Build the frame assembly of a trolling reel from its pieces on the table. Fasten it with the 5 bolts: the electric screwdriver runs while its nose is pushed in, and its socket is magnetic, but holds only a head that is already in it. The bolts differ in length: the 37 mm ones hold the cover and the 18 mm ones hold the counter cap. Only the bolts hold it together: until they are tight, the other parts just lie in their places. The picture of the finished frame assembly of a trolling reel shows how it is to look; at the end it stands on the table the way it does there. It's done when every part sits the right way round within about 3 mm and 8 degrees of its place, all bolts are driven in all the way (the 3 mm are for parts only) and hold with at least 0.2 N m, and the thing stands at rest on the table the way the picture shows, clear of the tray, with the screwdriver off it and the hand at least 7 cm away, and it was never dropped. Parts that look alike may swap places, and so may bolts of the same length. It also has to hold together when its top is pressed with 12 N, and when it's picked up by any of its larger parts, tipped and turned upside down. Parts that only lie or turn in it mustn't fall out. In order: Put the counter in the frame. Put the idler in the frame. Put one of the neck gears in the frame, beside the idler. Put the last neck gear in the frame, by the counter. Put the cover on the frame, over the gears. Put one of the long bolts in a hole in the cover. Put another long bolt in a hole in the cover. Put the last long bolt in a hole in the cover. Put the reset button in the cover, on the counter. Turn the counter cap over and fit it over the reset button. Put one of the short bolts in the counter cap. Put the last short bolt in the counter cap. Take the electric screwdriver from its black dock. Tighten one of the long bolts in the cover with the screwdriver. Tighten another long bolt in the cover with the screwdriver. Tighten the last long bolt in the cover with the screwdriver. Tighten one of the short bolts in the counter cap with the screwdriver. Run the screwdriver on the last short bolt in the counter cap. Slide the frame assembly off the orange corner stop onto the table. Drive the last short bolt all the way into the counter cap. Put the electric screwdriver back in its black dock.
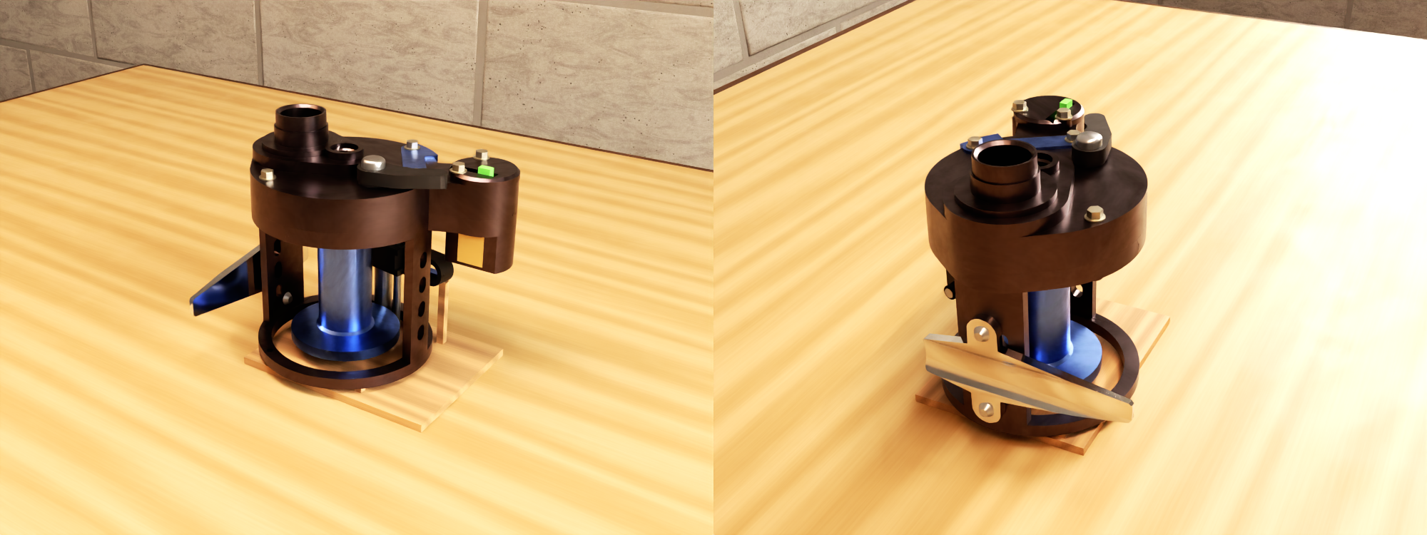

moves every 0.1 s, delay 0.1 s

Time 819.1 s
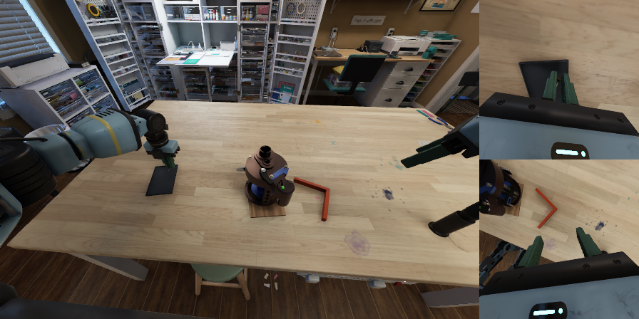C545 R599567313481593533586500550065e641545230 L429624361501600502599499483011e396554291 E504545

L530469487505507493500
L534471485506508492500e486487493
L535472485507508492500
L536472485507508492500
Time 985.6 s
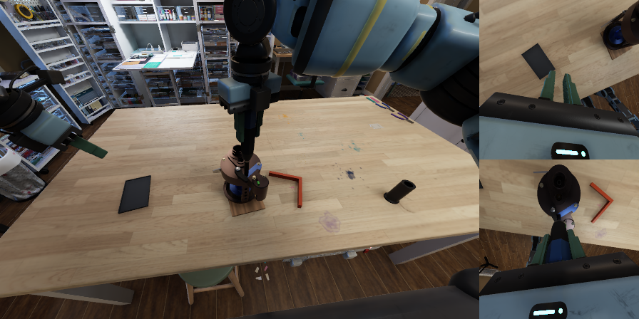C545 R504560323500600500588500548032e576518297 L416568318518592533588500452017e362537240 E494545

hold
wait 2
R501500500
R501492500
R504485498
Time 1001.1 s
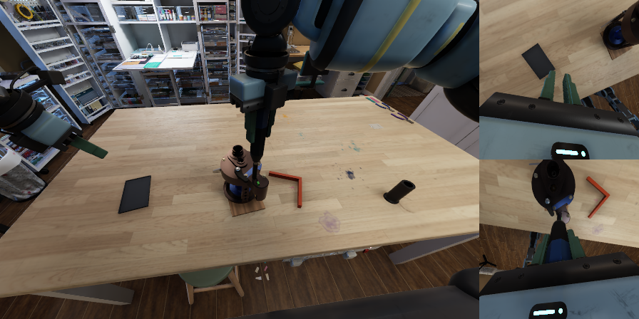C545 R510557319500600499587500549032e582517295 L416568318518592533588500452017e362537240 E494545

hold
R500503500
hold
R500503501
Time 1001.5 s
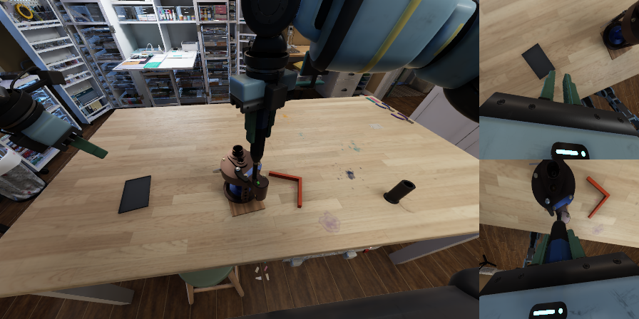C545 R510558319500600499587500549032e582517295 L416568318518592533588500452017e362537240 E494545

R499504501
hold
hold
R500503500
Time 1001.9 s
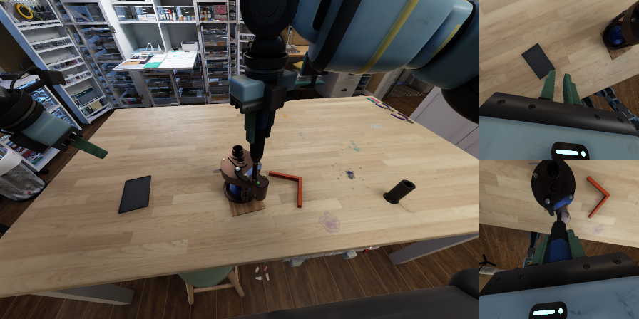C545 R510558319500600499587500549032e581517296 L416568318518592533588500452017e362537240 E494545

R500504500
hold
hold
R500504500
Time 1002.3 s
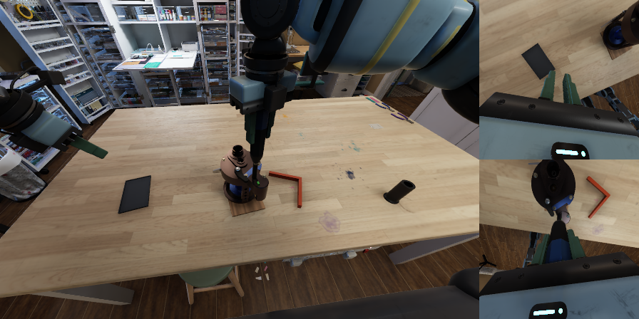C545 R510558319500600499587500549032e582517296 L416568318518592533588500452017e362537240 E494545

hold
hold
R500504501
hold
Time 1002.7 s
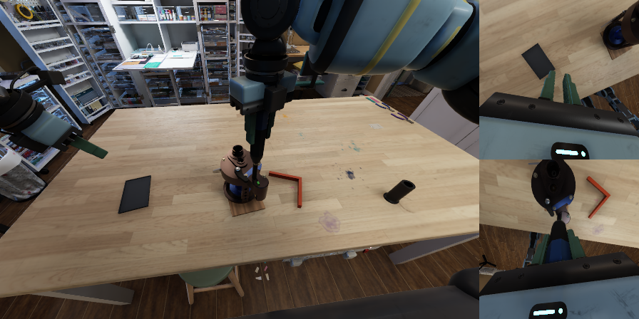C545 R510558319500600499587500549032e582517296 L416568318518592533588500452017e362537240 E494545

hold
hold
hold
R499504501
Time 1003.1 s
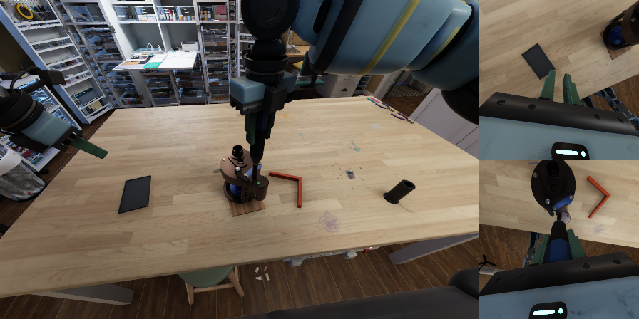C545 R510559319500600499587500549032e582518296 L416568318518592533588500452017e362537240 E494545

hold
R499504500
R500504500
hold
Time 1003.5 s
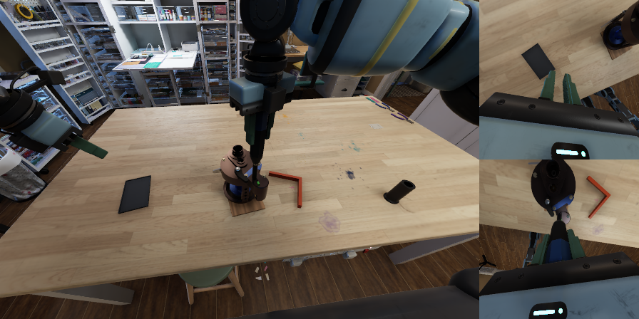C545 R510559319500600499587500549032e581518296 L416568318518592533588500452017e362537240 E494545

R500504501
hold
R500504500
R500504500
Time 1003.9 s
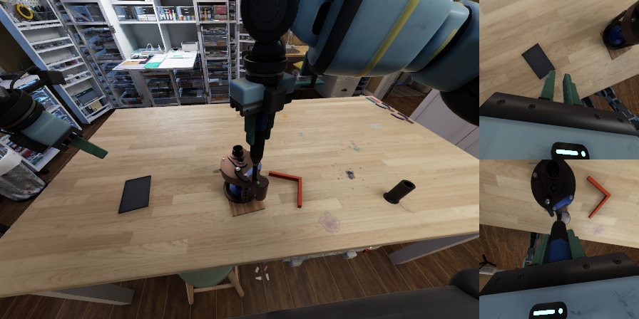C545 R510559319500600499587500549032e582518296 L416568318518592533588500452017e362537240 E494545

R500505500
hold
hold
hold
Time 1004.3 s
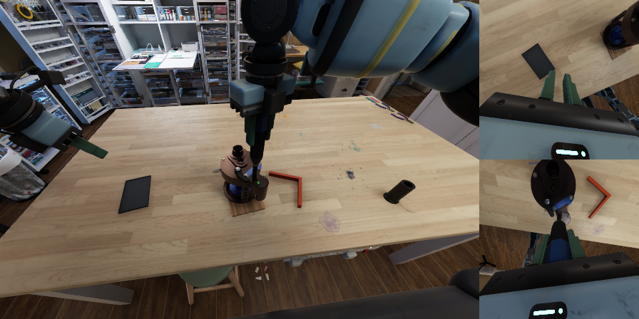C545 R510560319500600499587500549032e582518296 L416568318518592533588500452017e362537240 E494545

hold
R500505501
hold
hold
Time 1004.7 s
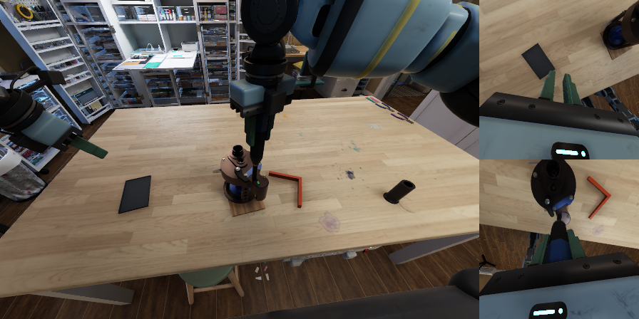C545 R510560319500600499587500549032e582518296 L416568318518592533588500452017e362537240 E494545

hold
hold
hold
hold
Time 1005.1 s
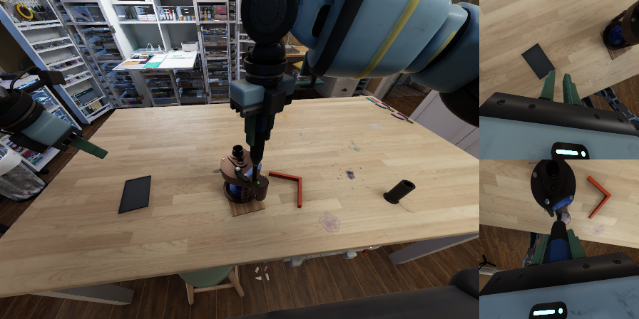C545 R510560319500600499587500549032e582518296 L416568318518592533588500452017e362537240 E494545

hold
hold
hold
hold
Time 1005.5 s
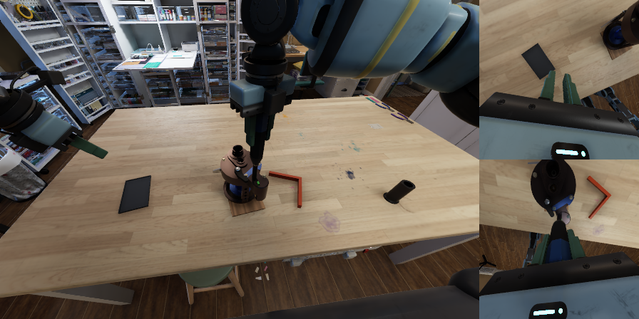C545 R510560319500600499587500549032e582518296 L416568318518592533588500452017e362537240 E494545

hold
hold
hold
hold
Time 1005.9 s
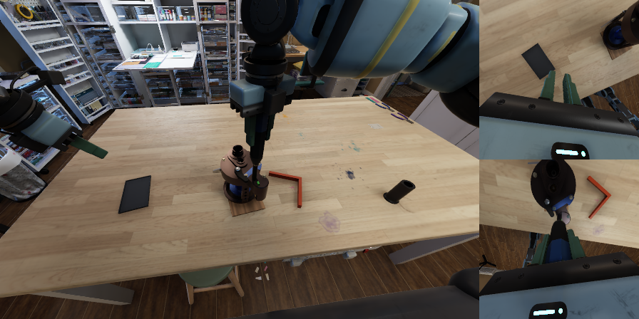C545 R510560319500600499587500549032e582518296 L416568318518592533588500452017e362537240 E494545

hold
hold
hold
hold
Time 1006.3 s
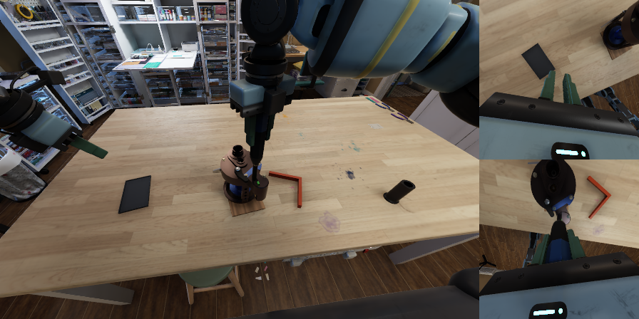C545 R510560319500600499587500549032e582518296 L416568318518592533588500452017e362537240 E494545

hold
hold
hold
hold
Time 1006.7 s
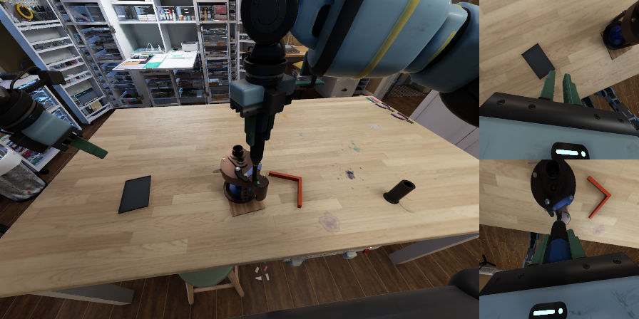C545 R510560319500600499587500549032e582518296 L416568318518592533588500452017e362537240 E494545

hold
hold
hold
hold
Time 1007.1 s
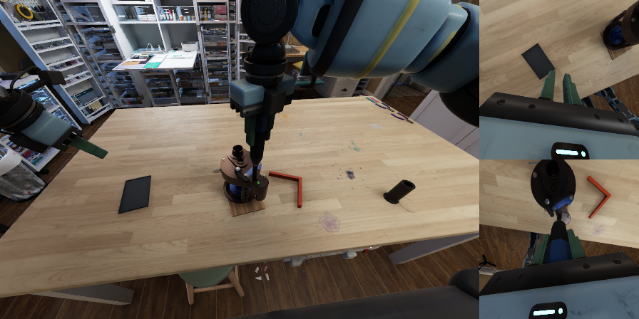C545 R510560319500600499587500549032e582518296 L416568318518592533588500452017e362537240 E494545

hold
hold
hold
hold
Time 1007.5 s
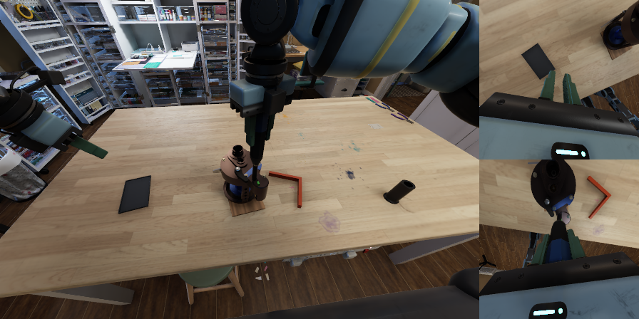C545 R510560319500600499587500549032e582518296 L416568318518592533588500452017e362537240 E494545

hold
hold
hold
hold
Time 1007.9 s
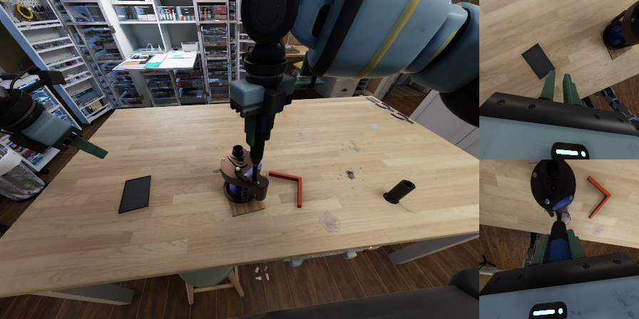C545 R510560319500600499587500549032e582518296 L416568318518592533588500452017e362537240 E494545

hold
hold
hold
hold
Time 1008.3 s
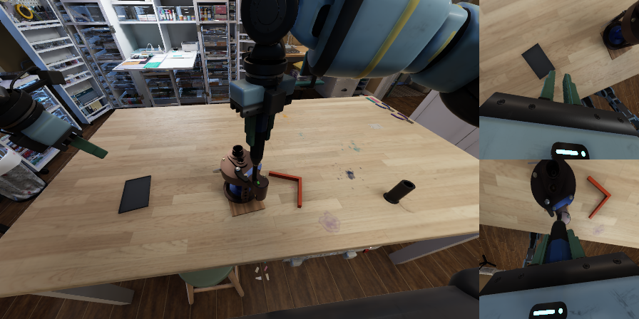C545 R510560319500600499587500549032e582518296 L416568318518592533588500452017e362537240 E494545

hold
hold
hold
hold
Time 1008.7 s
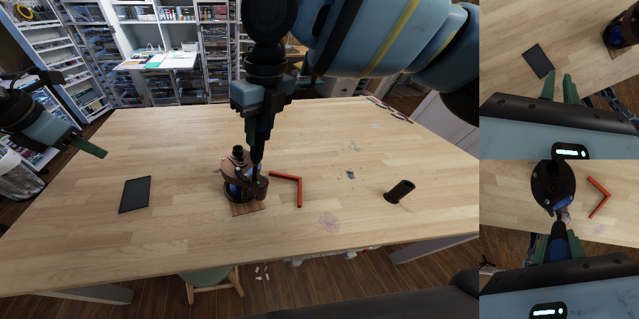C545 R510560319500600499587500549032e582518296 L416568318518592533588500452017e362537240 E494545

hold
hold
hold
hold
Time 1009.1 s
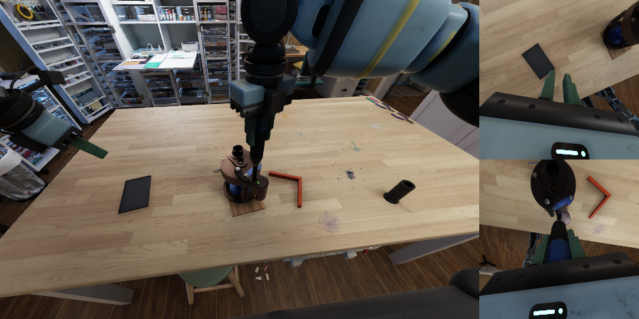C545 R510560319500600499587500549032e582518296 L416568318518592533588500452017e362537240 E494545

hold
hold
hold
hold
hold
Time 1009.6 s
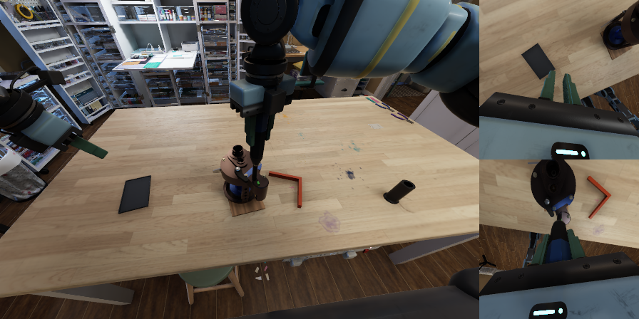C545 R510560319500600499587500549032e582518296 L416568318518592533588500452017e362537240 E494545

hold
hold
hold
hold
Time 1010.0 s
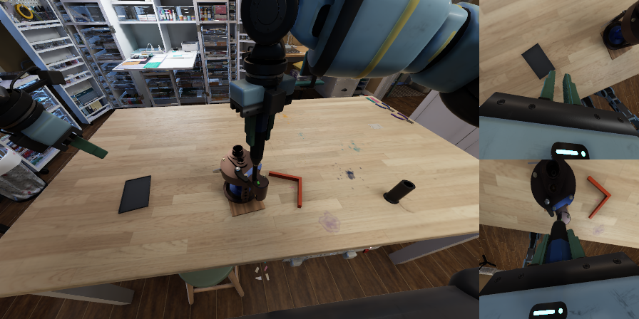C545 R510560319500600499587500549032e582518296 L416568318518592533588500452017e362537240 E494545

hold
hold
hold
hold
hold
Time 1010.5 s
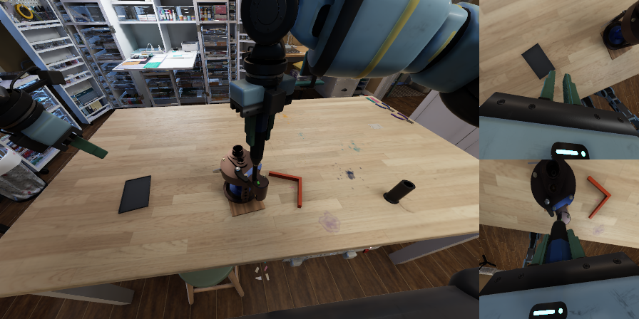C545 R510560319500600499587500549032e582518296 L416568318518592533588500452017e362537240 E494545

hold
hold
hold
hold
hold
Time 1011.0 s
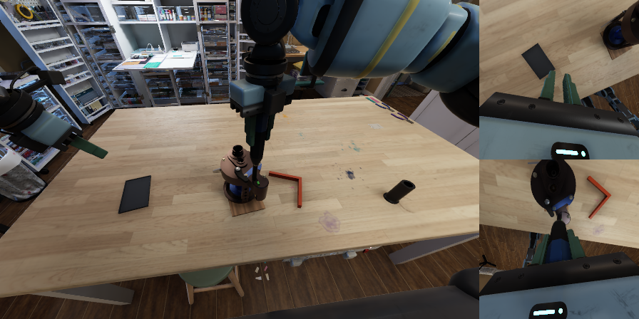C545 R510560319500600499587500549032e582518296 L416568318518592533588500452017e362537240 E494545

hold
hold
hold
hold
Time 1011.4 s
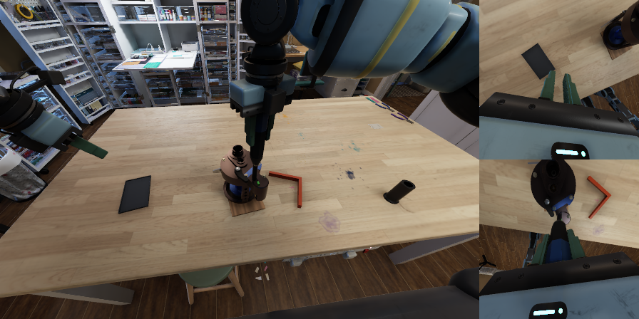C545 R510560319500600499587500549032e582518296 L416568318518592533588500452017e362537240 E494545

hold
hold
hold
hold
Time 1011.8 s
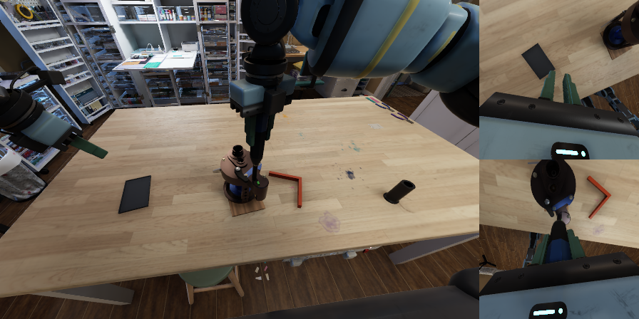C545 R510560319500600499587500549032e582518296 L416568318518592533588500452017e362537240 E494545

hold
hold
hold
hold
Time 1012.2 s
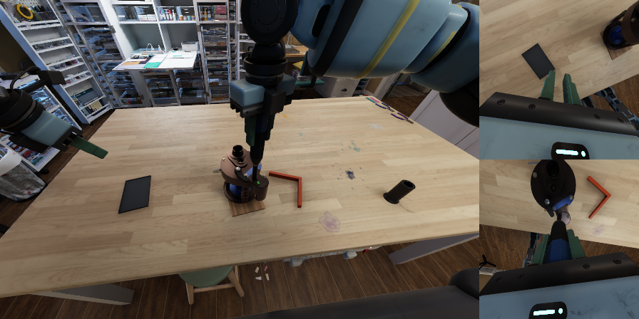C545 R510560319500600499587500549032e582518296 L416568318518592533588500452017e362537240 E494545

hold
hold
hold
hold
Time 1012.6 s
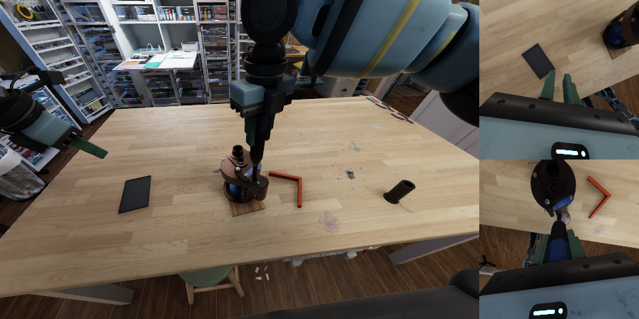C545 R510560319500600499587500549032e582518296 L416568318518592533588500452017e362537240 E494545

hold
hold
hold
hold
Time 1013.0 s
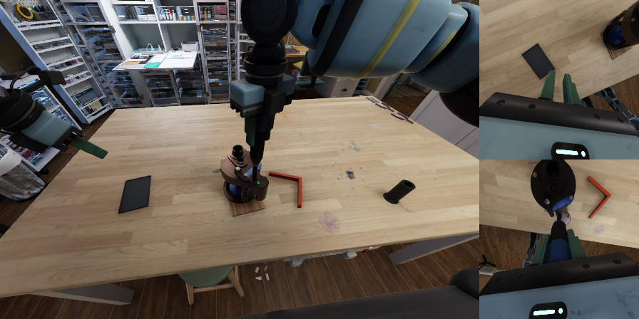C545 R510560319500600499587500549032e582518296 L416568318518592533588500452017e362537240 E494545

hold
hold
hold
hold
